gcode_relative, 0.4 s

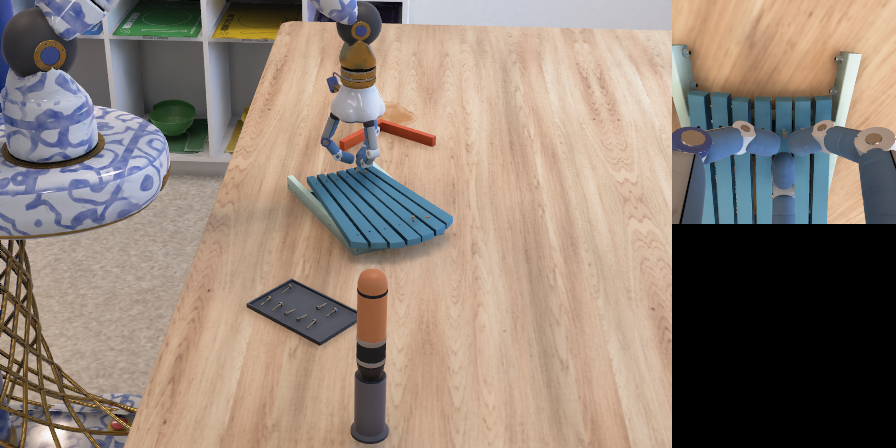R 529 190 57, 0 0 -100, 100 5 0, 9, tips 0 -12 132, 11 6 133, -11 6 132. Base. Camera 632 -1567 903, -7 87 -48, 100 8 0

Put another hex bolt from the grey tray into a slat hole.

G91 G1 X-0.3 Y-4.9 Z6.7 A0.0 B0.0 C0.0 S8.7
